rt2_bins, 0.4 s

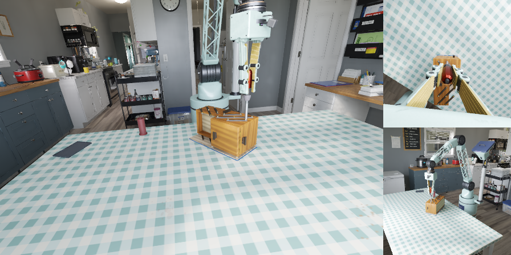R 657 26 290, 0 1 -100, 50 -87 -1, 27. Base. Camera 1327 -249 430, -92 7 -39, 10 99 -6

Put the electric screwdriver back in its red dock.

0 128 128 143 128 128 128 254 128 128 128
